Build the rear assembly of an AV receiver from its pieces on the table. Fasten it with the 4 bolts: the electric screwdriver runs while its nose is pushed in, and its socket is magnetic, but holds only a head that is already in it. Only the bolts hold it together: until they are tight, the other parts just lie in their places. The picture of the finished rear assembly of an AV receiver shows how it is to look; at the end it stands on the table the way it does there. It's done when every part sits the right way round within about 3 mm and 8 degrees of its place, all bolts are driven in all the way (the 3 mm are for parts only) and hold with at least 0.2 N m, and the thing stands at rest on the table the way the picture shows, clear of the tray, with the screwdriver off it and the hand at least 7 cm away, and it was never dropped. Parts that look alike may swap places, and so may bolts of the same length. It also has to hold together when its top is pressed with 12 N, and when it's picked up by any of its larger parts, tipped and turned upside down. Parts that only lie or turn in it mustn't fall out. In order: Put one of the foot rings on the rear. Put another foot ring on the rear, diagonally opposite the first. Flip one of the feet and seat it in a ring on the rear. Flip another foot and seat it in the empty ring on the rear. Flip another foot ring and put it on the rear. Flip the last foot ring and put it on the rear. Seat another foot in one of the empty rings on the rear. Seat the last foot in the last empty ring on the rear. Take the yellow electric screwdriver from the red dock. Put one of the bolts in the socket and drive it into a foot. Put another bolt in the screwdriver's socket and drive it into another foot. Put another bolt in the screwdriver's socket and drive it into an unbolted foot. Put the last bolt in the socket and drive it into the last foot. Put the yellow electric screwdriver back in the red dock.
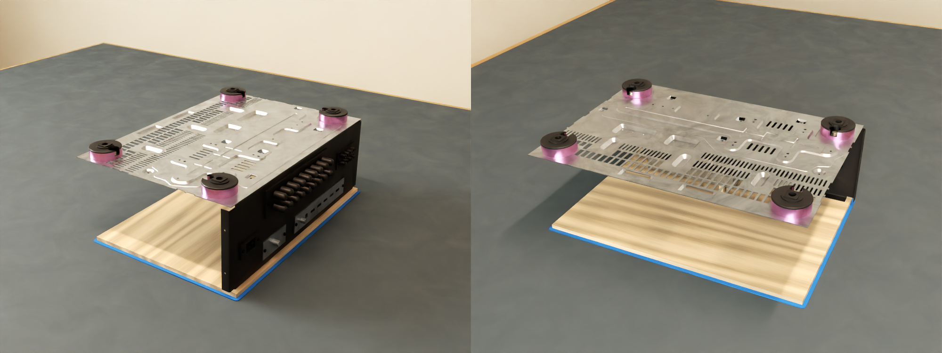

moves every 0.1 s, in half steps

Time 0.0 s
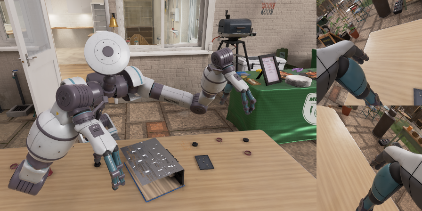C525 R458615381500600500566500425119t521487652i530630654m506630655e371649408 L595608485500600500434500575119t521514652i530370654m506370654e570644572

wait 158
R500498500 L500498500
R500492500 L500492500
R500482500e500482502 L500482500e498482500
R500472502 L498470502
R498460502e497462506 L498460502e493462503
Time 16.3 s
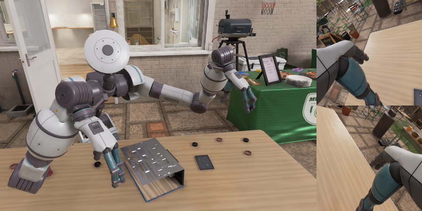C525 R458611381500600500566500425119t521487652i530630654m506630655e371646408 L595604485500600500434500575119t521514652i530370654m506370654e570641571

R498456502e497456508 L498458502e491458503
R500444500e494444509 L502444500e489444504
R500444500e498442512 L500442500e489442502
R500436500e498436512 L500434500e489434502
R500428500498500500500e498428512 L500428500498500498500e487428502
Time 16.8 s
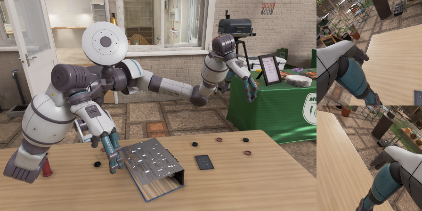C525 R458598381500600500566500425119t521487652i530630654m506630655e371632409 L595591485500600500434500575119t521514652i530370654m506370654e569627571

R500422500e497422516 L500422500e485422503
R500418500e497418520 L500418502e481418505
R500414500500500498500e496414524 L500416502e477412504
R500412502e495410530 L500414502e472408507
R498412502e494408535 L498412500e468404511
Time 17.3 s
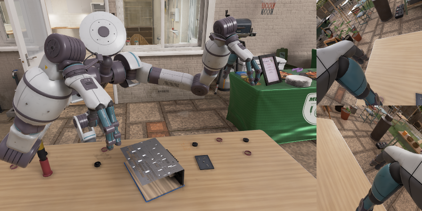C525 R458577381500600500566500425119t521487652i530630654m506630655e371612408 L595570485501600499434501575119t521514652i530370654m506370654e569607571

R498412502e490404543 L498410502e461402513
R498416502498500500500e489406551 L498414502498500500500e453404514
R498418500e488408559 L500418502e444406519
R498424500e488412569 L500426502e435410521
R500432500e488416577 L500434502e427412522
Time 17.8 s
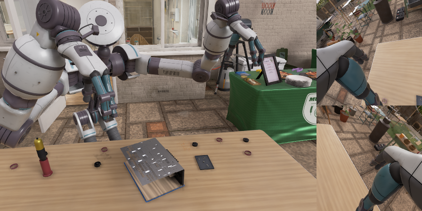C525 R457557381500600499566499425119t521487652i530630654m506630655e368590408 L594551486501600499434502575119t521514652i530370654m506370654e569585573

R502442502e489426585 L500442502e419420522
R500452500e492434592 L500454500e411428521
R500464498e493446596 L500466498e405438520
R501476496e497456599 L502478498e404448516
R503490496502500500500e501466600 L504490499500500500500e402458513
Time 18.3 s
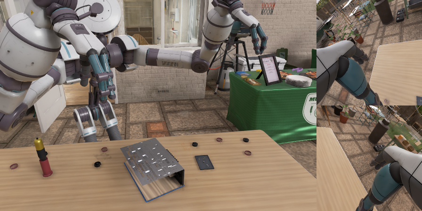C525 R457544381500600499566499425119t521487652i530630654m506630655e366576411 L594537486501600499434501575119t521514652i530370654m506370654e566572576

R505500497e503478596 L505502497e405470510
R505512497e508490591 L505516495502500502500e410480506
R504500499500500500500e507484589 Le411472507
Re502488580 Le421480510
Re500490567 Le434484509
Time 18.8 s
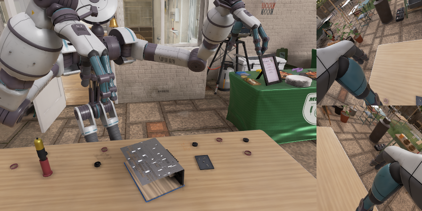C525 R458545381500600501566501425119t521487652i530630654m506630655e367575416 L595538485500600500433500575119t521514652i530370654m506370654e561570576

Re500488555 Le446482507
Re499490540 Le460488505
hold
B500501499
B499504495
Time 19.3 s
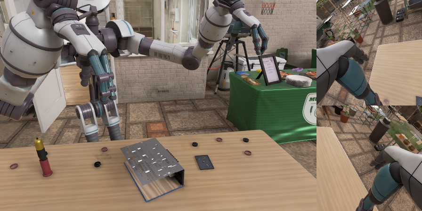C525 R458546381499600501566501425119t521487652i530630654m506630655e366574424 L595540485500600500433500575119t521514652i530370654m506370654e554569577

B498508490
B498513484
B497518479
R499494506 B495523474
B494526470
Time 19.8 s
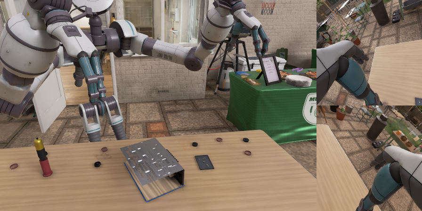C525 R451546383499600501562501421119t521487652i530630654m506630655e362574431 L593539479500600500438500578119t521514652i530370654m506370654e558569573

B494529466
B494533461
B494536458
B494538455
L502498502 B493539454
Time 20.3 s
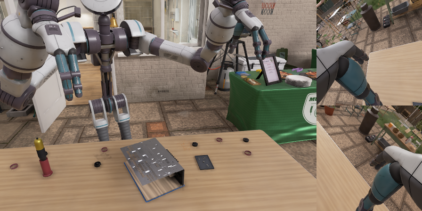C525 R435546391500600501551501414119t521487652i530630654m506630655e353574450 L589539467500600500449500586119t521514652i530370654m506370654e567568565

B493541452
B493542451
B493542451
B493541451
B493540453
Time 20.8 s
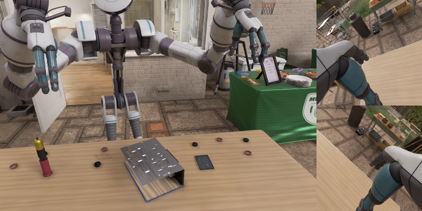C525 R417545404500600500535501406119t521487652i530630654m506630655e347574476 L582539452500600500464500593119t521514652i530370654m506370654e577568552

B493539454
B493537457
B494534459
B494531463
B495527467
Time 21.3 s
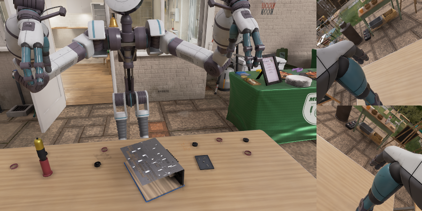C525 R405545416500600500522500402119t521487652i530630654m506630655e344574499 L575539442500600500477500597119t521514652i530370654m506370654e583568540

B495524472
B496520477
B497516482
B498511487
B499506493
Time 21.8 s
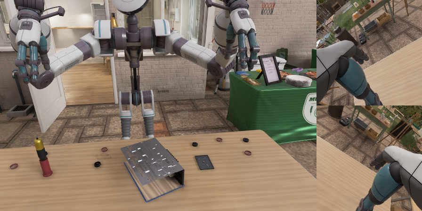C525 R398545425500600500513500401119t521487652i530630654m506630655e345574511 L569539435500600500486500599119t521514652i530370654m506370654e586568534

hold
hold
hold
hold
hold
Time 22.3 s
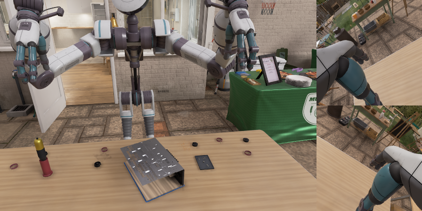C525 R397546425500600501513501401119t521487652i530630654m506630655e345574511 L568539435500600500487500599119t521514652i530370654m506370654e586568533

hold
hold
hold
hold
hold
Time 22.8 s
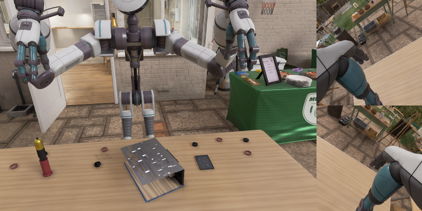C525 R397545425500600501513501401119t521487652i530630654m506630655e345574511 L568539435500600500487500599119t521514652i530370654m506370654e586568534

hold
hold
hold
hold
hold
hold
R500500500
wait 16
Li499500500m500504500
Li497500500m500529496
Li494500499m501562475
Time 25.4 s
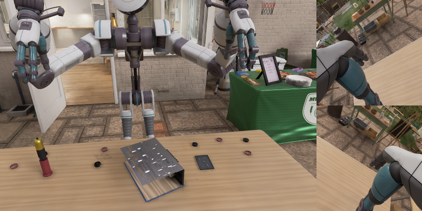C525 R397545425500600501513501401119t521487652i530630654m506630655e345574511 L569539435500600500487500599113t521514652i528371654m506389653e586568533

Li493500499m502564452
Lm502541448
Lm502516468
hold
Lm500502493
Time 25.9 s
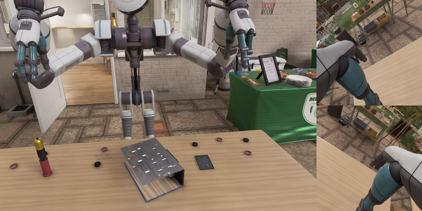C525 R397545425500600501513501401119t521487652i530630654m506630655e345574511 L569539435500600500487500599085t521514652i522371653m509445598e586568533

hold
hold
Ri499500500m500497500
Ri497500500m500476497
Ri494500500m501442479
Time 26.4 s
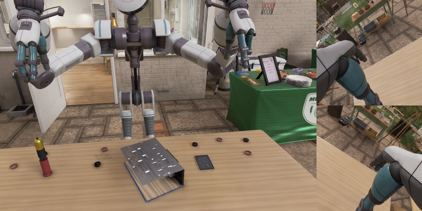C525 R397545425500600501513501401119t521486652i529630654m506623654e345574511 L569539435500600500487500599085t521514652i522371653m508445593e586568533

Ri493500499m502432450
Rm502452445
Rm502481461
hold
Rm500500495
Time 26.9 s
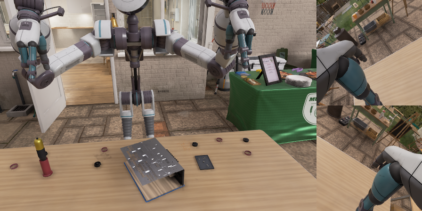C525 R397545425500600501513501401083t521486652i522626654m508554594e345574511 L569539435500600500487500599085t521514652i522371653m508445593e586568533

Rm500500498
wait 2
R500502500t500501500i499498500 L500502500t500498500i499509502
R497510506500498500500t500505501i499494500e486502508 L501510506t500495501i500512502e510504510
R496522513t500508501i500492500e470504519 L502520514500502500500t500492501i500514501e524508525
R490540525500494500500t500510501i500493499e444504539 L501540529500506500500t500491501i500512500e539520541
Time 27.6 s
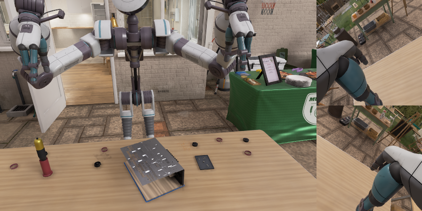C525 R397548426500600501514501401074t522491653i521617656m508554593e342574513 L569541436500600500487500599074t522509653i522383655m508445593e588569536

R486556534500492500500t500510500e425504558 L501554541500508500500t500490500i500510500e552526560
R480576545500490500500t500511500i500495499 L505572552500510500500t500489500i500510499e559536577
R479586551500488498500t500511500i500493500 L506580560500510502500t499489500i500511493
R478592553500486498500t500511500i500490496 L505588564502512502500t499489500i501511487
R479594551502488498500t500510497i501489491e441540579 L503592563502512502500t500490497i502510484
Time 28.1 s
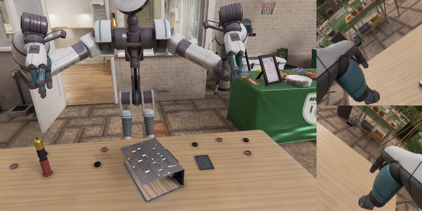C525 R392568438499600500524500403048t522509653i522603653m508554593e326581529 L569561450500600499497501600046t521491653i523404644m508445593e601580553

R477590551502488498500t501510490i502490485 L503590562502512500500t502489490i502503492
R477588551502488500500t502511483i503491484 L503588562502512500500t503489483i502503493
R476588553500486500500t502509483i501497492 L505588562502512502500t502491483i501501497
R478590555500488500500t501504490i501498495 L505588562502512502500t500496491
R476592555502488498500t500502496 L505590562502512500500t499500500i499501499
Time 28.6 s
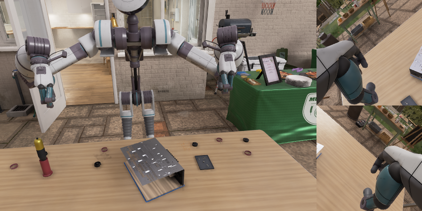C525 R386591451499600500534500406029t524523634i524592636m508554593e312587551 L570583466500600499507501600029t524477635i525408635m508445593e608593575

R476590553502488498500 L503588562502510500500t500497502i500505498m501500497
R476590553502488500500t501501499 L503590562502510500500t501493501i501508498m501501496
R476590553500488500500t500500499 L503590562502512500500t501492497i501507498m500501496
R476590553500486500500 L505590562500512500500t500502496i499496501m500500502
R476590553500486500500 L505588562500512500500
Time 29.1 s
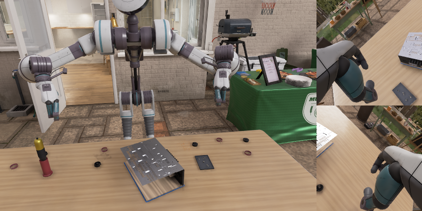C525 R381611463499600500543500410028t524524633i525592635m508554593e301586573 L571603479501600499516501599020t524471634i525414633m509446590e614599600

R476590553502488500500 L505590562502512500500t500505499
R477588551502488500500e474482567 L505588562502512500500
R480580545502490500500 L504588560502512500500
R485570538500492500500 L504586558502510500500
R487546526500494500500 L503576551500510500500
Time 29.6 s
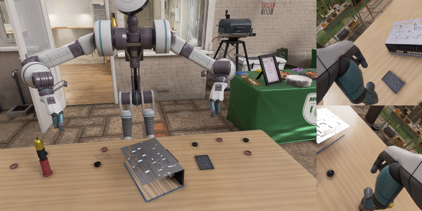C525 R376633476500600500552500415028t524524633i525592635m508554593e295581589 L572627496500600499526501596028t524476633i525408635m509445593e615601623

R491532517 L504566547500508500500
R497514508502498500500 L504548535500506500500
L502530521502504500500
R500500500 L501514508
R498502500500500500500
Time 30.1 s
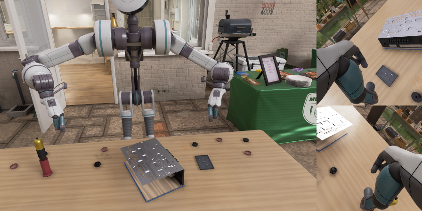C525 R375635478500600501553501416028t524524633i525592635m508554593e294581591 L573636503500600500531500595028t524476633i525408635m509445593e614602634

hold
R500500500
hold
hold
hold
Re504508501
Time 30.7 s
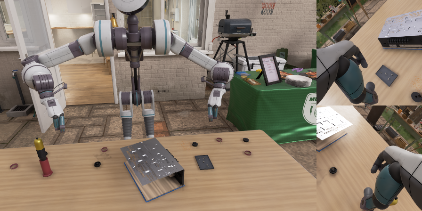C525 R375636478500600500554500416028t524524633i525592635m508554593e294581591 L573636503500600500531500595028t524476633i525408635m509445593e614602634

R500500498e510526504
Re517544507
R502500498e523560508
R503498496e529570507
R502502498e535578508
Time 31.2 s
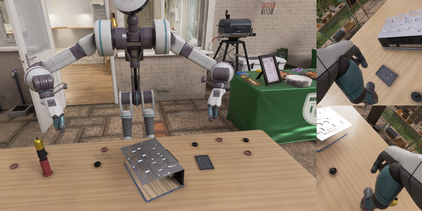C525 R375635477500600500554500416028t524524633i525592635m508554593e298592593 L573636503500600500531500595028t524476633i525408635m509445593e614601634

Re539578509
R500502502e541574509
R500502502e539566507
R499504504e534552504
Re524536502
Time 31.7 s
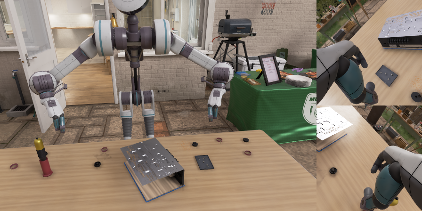C525 R375636478500600500554500416028t524524633i525592635m508554593e308609595 L573636503500600500531500595028t524476633i525408635m509445593e614601634

hold
hold
hold
hold
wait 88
R503508505
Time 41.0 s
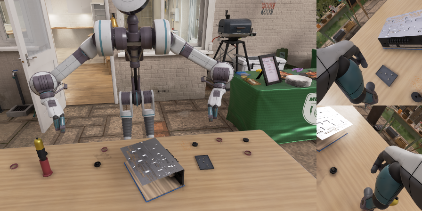C525 R375636478500600500554500416028t524524633i525592635m508554593e309612595 L573636503500600500531500595028t524476633i525408635m509445593e614601634

R506516511
R514532525
R522544536
R530562550
R532572558e524534561
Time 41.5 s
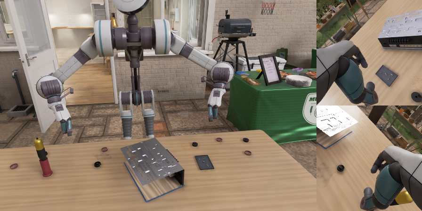C525 R380647486500600500554500416028t524524633i525592635m508554593e311615602 L573636503500600500531500595028t524476633i525408635m509445593e614601634

R534578563
R536578561
R536576559
R538578562
R538578563
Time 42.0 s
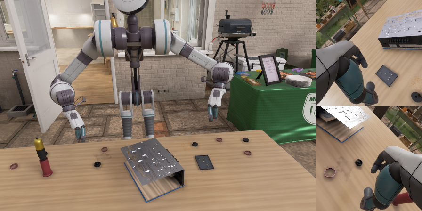C525 R388664500500600500554500416028t524524633i525592635m508554593e318623619 L573636503500600500531500595028t524476633i525408635m509445593e614602634

R538576562e535526565
R535570557
R528562550
R520546536
R514532525
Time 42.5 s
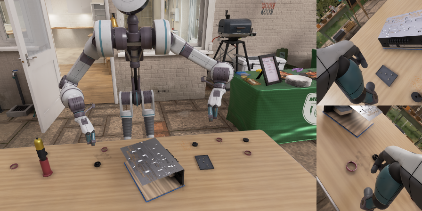C525 R396681513500600500554500416028t524524633i525592635m508554593e326628633 L573635503500600500531500595028t524476633i525408635m509445593e614602634

R508516512
hold
hold
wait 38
R502500500
R508502499502504498500
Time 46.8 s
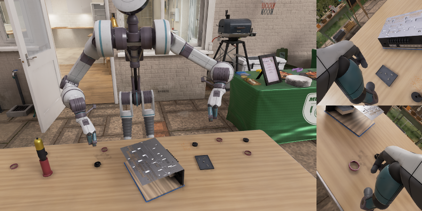C525 R397683514500600500554500416028t524524633i525592635m508554593e327628634 L573636503500600500531500595028t524476633i525408635m509445593e614602634

R516502499502510498500
R527504497500518500500
R538506494500524502500
R546512494500532502500e603566524
R550514493500536500500
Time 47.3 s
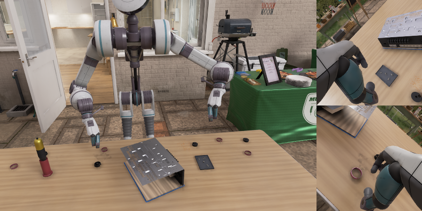C525 R406685513501600501536501407028t524524633i525592635m508554593e341639637 L573635503500600500531500595028t524476633i525408635m509445593e614601634

R547516496500538500500
R539518497500538502500
R533518496498536502500
R525516496498534502500
R516518499500526502500
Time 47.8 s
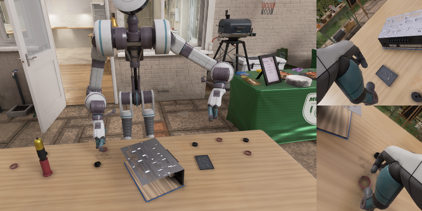C525 R414689512501600501505501400028t524524633i525592635m508554593e369650643 L573636503500600500531500595028t524476633i525408635m509445593e614601634

R510520500500518502500
R506520499500510502500
R502516500
R500510500
R498508500500500500500
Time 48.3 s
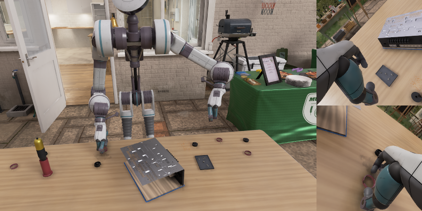C525 R415693512501600501499501400028t524524633i525592635m508554593e377652645 L573636503500600500531500595028t524476633i525408635m509445593e614601634

R500504500
hold
hold
Rt500503500i500497500
Rt500507500i500493500
Rt500510500i501490500
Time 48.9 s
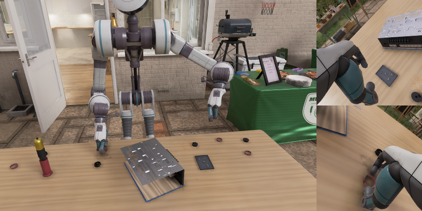C525 R415693512501600501499501400022t524528633i525587635m508554593e377652645 L573636503500600500531500595028t524476633i525408635m509445593e614601634

Rt500501500i500499500
Rt500502499i500498499m500500497
Rt501504499i501497499m500499496
Rt501506498i501494498m500500496
Rt501506499i501495499m500500496
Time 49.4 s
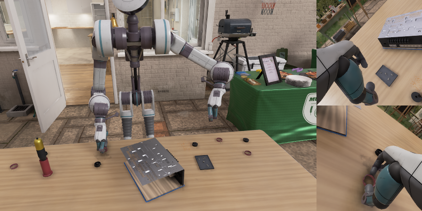C525 R415693512501600501499501400016t525533633i526584634m508554589e377652645 L573636503500600500531500595028t524476633i525408635m509445593e614601634

Ri500494499m500500496
Ri501494499m500500496
Rt500506498m500500496
Ri501494498m500500496
Rm500500496
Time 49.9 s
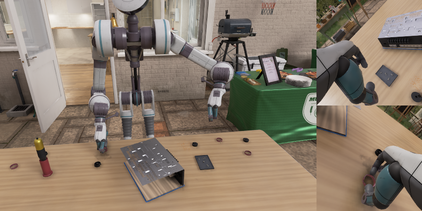C525 R415693512501600501499501400015t525533633i526583635m508554582e377652645 L573636503500600500531500595028t524476633i525408635m509445593e614601634

hold
Rm500501498
Rm500501498
Rm500502498
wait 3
R500500500
R500496500
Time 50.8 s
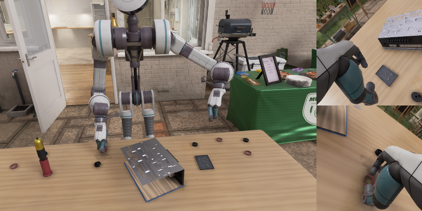C525 R415693512501600501499501400016t524533633i526583635m508556578e377652645 L573636503500600500531500595028t524476633i525408635m509445593e614601634

R502486498
R505472495
R512454490
R519438483500502500500e493510458
R529424475e481512434
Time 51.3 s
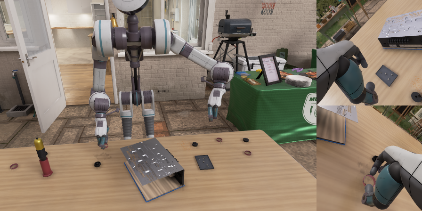C525 R417685510501600501499501400016t524533633i526583635m508556578e377654641 L573635503500600500531500595028t524476633i525408635m509445593e614601634

R539416464500504500500e497518414
R550418456
R560424450502502500500e528524389
R567432445502502502500t500507498i501493498e518518375
R572442439500504502500e526512375
